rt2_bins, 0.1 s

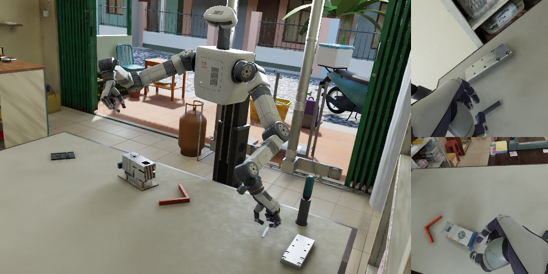R 581 -132 310, -41 55 -73, 91 15 -39, 10, tips 15 29 125, 15 64 125, 6 44 75, -10 40 66, -21 39 60. L 447 656 26, -1 2 -100, 34 -94 -3, 9, tips 17 -30 106, 18 -64 107, 7 -43 74, -10 -40 66, -21 -39 59. Base. Camera 1477 1260 778, -69 -64 -34, -70 71 9

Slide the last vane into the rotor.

0 128 128 128 128 128 128 229 128 128 128 128 128 128 128 128 128 128 128 128 128 128 128 128 128 124 128 128 128 231 128 128 128 128 128 128 128 128 128 128 128 128 128 128 128 128 128 128
